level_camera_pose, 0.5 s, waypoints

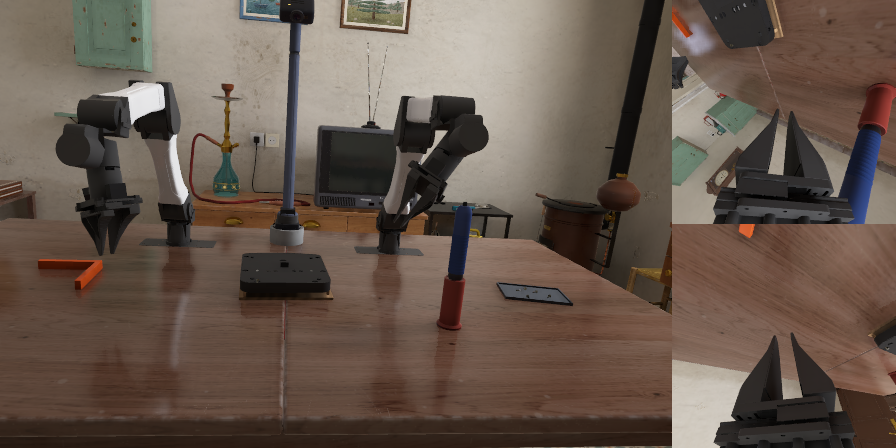R -419 281 853, 20 96 -20, 67 1 75, 18. L 144 201 915, -56 76 -32, 82 47 -33, 14. Camera 386, 2 23 97, 100 -7 0
R395570463520596480567501575018 L536550479444576468582547467014

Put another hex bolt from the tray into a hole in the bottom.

L556544487459581458583552519014
